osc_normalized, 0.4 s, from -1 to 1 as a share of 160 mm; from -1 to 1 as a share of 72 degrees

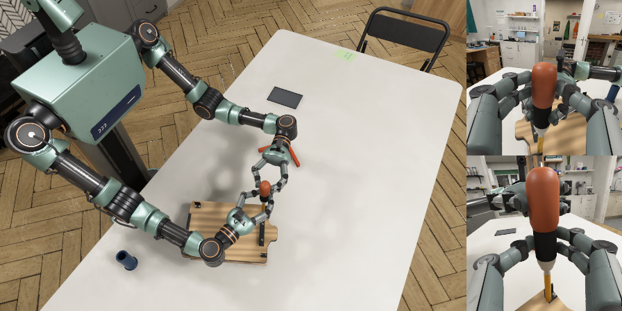R 654 26 205, 19 98 1, 98 -19 -1, 22, tips 0 -18 145, 12 21 146, -12 21 146. L 654 37 256, 16 -99 -1, -99 -16 0, 27, tips 0 22 145, 12 -22 146, -12 -23 146. Base. Camera 831 -374 1088, -32 46 -83, 86 51 -5

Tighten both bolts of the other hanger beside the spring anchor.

[0.002, 0.000, 0.007, 0.000, 0.001, 0.046, 0.64, 0.000, -0.196, 0.101, 0.000, 0.161, 0.066, 0.000, 0.182, 0.079, 0.000, 0.002, 0.010, 0.002, 0.002, 0.042, 0.81, 0.000, 0.000, 0.000, 0.000, 0.000, 0.000, 0.000, 0.000, 0.000, 0.000, 0.000, 0.000]
